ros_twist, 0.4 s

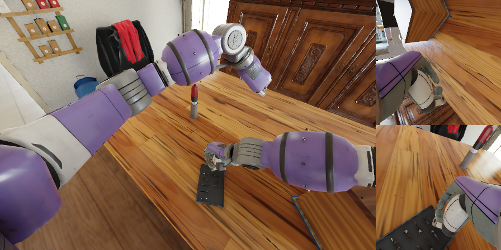R 450 98 42, -18 12 -98, 69 72 -4, 0, tips 18 40 106, 19 53 108, 7 43 70, -10 41 62. L 685 45 268, 76 -7 -64, 34 88 32, 2, tips 18 -34 106, 18 -59 108, 6 -43 74, -10 -40 66. Base. Head 28 46. Camera 158 37 555, 62 32 -72, 46 -89 0

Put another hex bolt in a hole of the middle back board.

right_twist: {linear: {x: -0.005, y: -0.031, z: 0.068}, angular: {x: -0.12, y: -0.04, z: 0.15}}
right_gripper: {position: 0.000}
right_thumb: {thumb_x: 0.000, thumb_y: 0.000, thumb_z: 0.000}
right_index: {index_x: 0.000, index_y: 0.000, index_z: 0.000}
right_middle: {middle_x: 0.000, middle_y: 0.000, middle_z: 0.000}
right_ring: {ring_x: 0.000, ring_y: 0.000, ring_z: 0.000}
left_twist: {linear: {x: 0.000, y: 0.000, z: 0.000}, angular: {x: 0.00, y: 0.00, z: 0.00}}
left_gripper: {position: 0.002}
left_thumb: {thumb_x: 0.000, thumb_y: 0.000, thumb_z: 0.000}
left_index: {index_x: 0.000, index_y: 0.000, index_z: 0.000}
left_middle: {middle_x: 0.000, middle_y: 0.000, middle_z: 0.000}
left_ring: {ring_x: 0.000, ring_y: 0.000, ring_z: 0.000}
cmd_vel: {linear: {x: 0.000, y: 0.000}, angular: {z: 0.000}}
head: {pan: 0.00, tilt: 0.00}
